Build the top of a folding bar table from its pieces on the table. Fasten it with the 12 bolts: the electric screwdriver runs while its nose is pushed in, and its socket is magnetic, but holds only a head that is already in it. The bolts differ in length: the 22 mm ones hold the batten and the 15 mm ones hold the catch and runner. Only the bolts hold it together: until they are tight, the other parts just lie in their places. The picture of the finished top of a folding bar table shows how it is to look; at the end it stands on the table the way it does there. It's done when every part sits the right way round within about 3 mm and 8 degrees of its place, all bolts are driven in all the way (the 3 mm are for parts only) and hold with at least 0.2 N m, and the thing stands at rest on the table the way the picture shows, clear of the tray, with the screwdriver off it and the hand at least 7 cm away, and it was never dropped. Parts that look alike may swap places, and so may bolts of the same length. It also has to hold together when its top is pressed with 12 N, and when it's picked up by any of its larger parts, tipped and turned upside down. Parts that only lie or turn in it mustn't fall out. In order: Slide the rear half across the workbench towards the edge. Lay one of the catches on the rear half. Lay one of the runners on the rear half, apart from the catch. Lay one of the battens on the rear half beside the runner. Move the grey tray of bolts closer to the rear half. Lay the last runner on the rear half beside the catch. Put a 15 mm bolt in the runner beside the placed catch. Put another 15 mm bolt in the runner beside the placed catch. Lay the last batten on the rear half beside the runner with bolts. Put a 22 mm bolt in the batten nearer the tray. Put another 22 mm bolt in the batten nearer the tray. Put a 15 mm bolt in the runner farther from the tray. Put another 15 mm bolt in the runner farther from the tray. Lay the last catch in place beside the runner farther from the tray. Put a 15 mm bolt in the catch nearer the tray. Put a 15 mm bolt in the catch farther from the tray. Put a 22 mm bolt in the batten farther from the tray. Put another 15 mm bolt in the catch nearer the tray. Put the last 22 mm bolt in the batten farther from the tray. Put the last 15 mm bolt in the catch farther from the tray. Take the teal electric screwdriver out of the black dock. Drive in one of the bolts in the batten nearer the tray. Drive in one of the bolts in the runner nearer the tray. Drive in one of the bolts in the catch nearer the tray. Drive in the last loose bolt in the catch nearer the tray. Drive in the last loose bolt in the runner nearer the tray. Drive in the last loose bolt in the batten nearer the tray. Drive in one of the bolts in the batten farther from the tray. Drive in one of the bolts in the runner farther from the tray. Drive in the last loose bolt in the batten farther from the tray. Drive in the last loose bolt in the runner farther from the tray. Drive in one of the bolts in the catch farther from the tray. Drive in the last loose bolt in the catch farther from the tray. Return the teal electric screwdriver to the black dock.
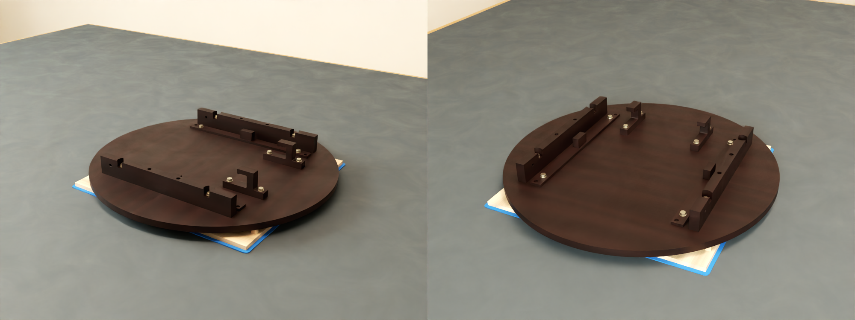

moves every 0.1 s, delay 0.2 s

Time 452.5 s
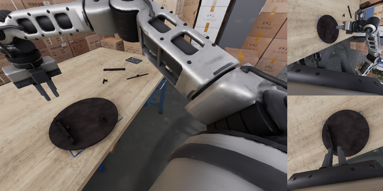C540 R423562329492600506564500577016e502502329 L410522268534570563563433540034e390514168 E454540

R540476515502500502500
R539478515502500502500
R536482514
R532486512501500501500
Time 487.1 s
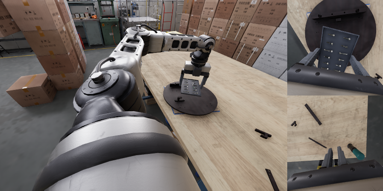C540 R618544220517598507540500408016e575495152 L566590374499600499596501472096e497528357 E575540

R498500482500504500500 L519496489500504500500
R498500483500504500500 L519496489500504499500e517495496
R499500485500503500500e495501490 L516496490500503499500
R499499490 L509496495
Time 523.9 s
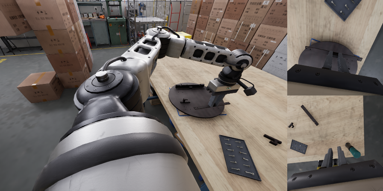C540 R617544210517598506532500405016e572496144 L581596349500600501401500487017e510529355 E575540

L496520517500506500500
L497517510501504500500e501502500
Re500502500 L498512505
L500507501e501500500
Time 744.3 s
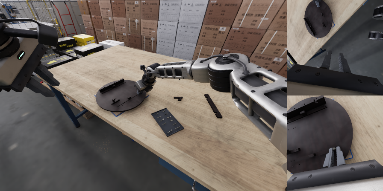C540 R495610389466587535577505563010e557537318 L441545311498593538498538407024e382507252 E487540

hold
hold
hold
hold
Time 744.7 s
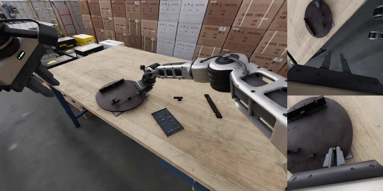C540 R495610389466587535577505563010e557537318 L441545311498593538498538407024e382507252 E487540

hold
hold
hold
hold
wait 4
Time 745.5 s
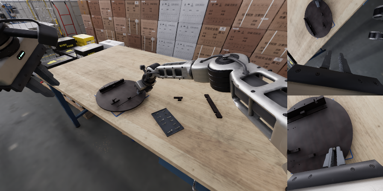C540 R495610389466587535577505563010e557537318 L441545311498593538498538407024e382507252 E487540

hold
hold
hold
hold
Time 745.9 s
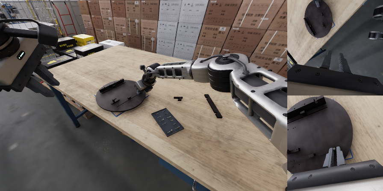C540 R495610389466587535577505563010e557537318 L441545311498593538498538407024e382507252 E487540

hold
hold
hold
hold
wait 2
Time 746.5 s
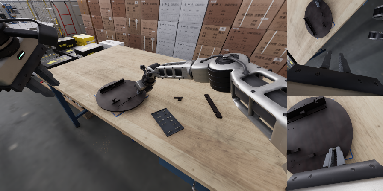C540 R495610389466587535577505563010e557537318 L441545311498593538498538407024e382507252 E487540

hold
hold
hold
hold
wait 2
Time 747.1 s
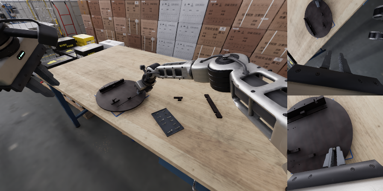C540 R495610389466587535577505563010e557537318 L441545311498593538498538407024e382507252 E487540

hold
hold
hold
hold
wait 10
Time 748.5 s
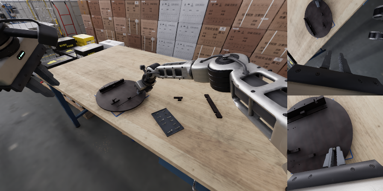C540 R495610389466587535577505563010e557537318 L441545311498593538498538407024e382507252 E487540

hold
hold
hold
hold
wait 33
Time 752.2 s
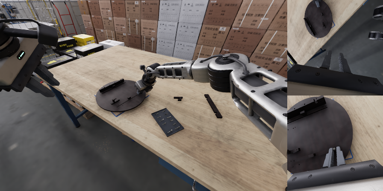C540 R495610389466587535577505563010e557537318 L441545311498593538498538407024e382507252 E487540

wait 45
R500502500
R501500500
R501494499
R502488498
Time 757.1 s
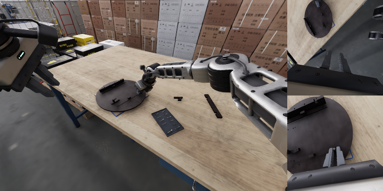C540 R495610389466587535577505563011e557537318 L441545311498593537498537407024e382507252 E487540

R502483497499501501500
R503481497498502502500
R503482495496504504500
R505484492493508506500
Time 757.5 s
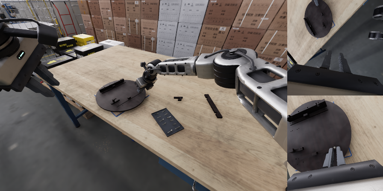C540 R496604388466588534578507562011e560533318 L441545311498593537498537407024e382507252 E487540

R506488489490510507500
R507490487488510508500
R508493485488511508500
R509495485488511508500
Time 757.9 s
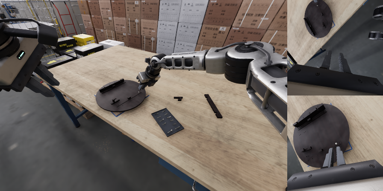C540 R498598383461588527584523549011e567530317 L441545311498593537498537407024e382507252 E487540

R509496484487511508500
R509497483487511507500
R509498483487511506500
R510498484487511506500
